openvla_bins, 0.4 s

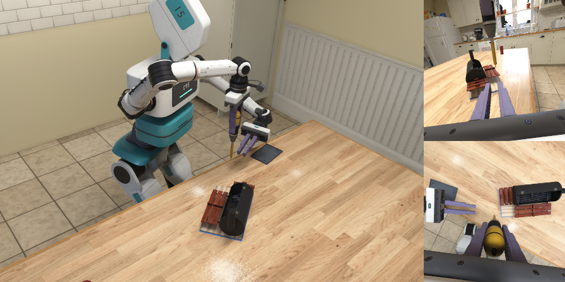R 90 -53 1557, -5 83 55, -47 46 -75, 36. L 133 49 1721, -48 64 -61, -88 -31 37, 17. Base. Camera 1094, 6 -83 -55

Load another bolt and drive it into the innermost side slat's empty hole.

87 168 84 128 128 128 52 134 127 139 177 143 104 33 128 128 128
